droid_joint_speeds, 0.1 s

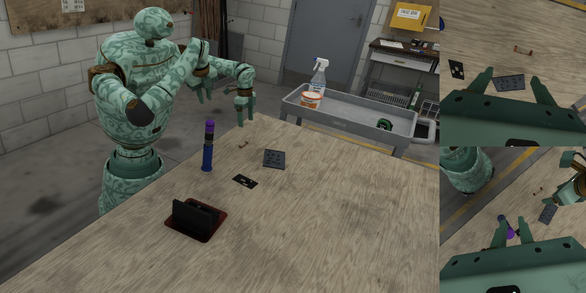R joints 100 23 -52 108 149 -134 -19, 452 -45 292, -1 34 -94, 42 85 30, 24. L joints 92 38 -69 108 121 -127 110, 537 168 147, 17 1 -99, 1 100 1, 80. Torso joints 207. Base. Camera 1113 -1050 784, -43 75 -50, 84 54 9

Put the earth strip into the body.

[-0.01, 0.00, 0.00, -0.01, 0.00, 0.00, -0.01, 0.78, -0.47, 0.25, 0.02, 0.11, -0.22, 0.25, -0.40, 0.27, 0.000, 0.000, 0.000, 0.00]
